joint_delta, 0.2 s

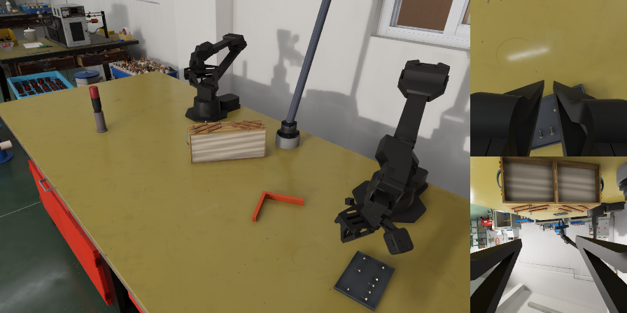R joints 12 -60 158 72 55 -88, 197 -277 222, 35 88 -32, -93 37 -2, 66. L joints -18 3 120 19 61 46, 381 510 69, 5 -29 -96, -95 27 -13, 11. Camera 1002 781 664, -58 -64 -50, -74 67 1

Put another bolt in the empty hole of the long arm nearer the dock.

L460532475466502583500
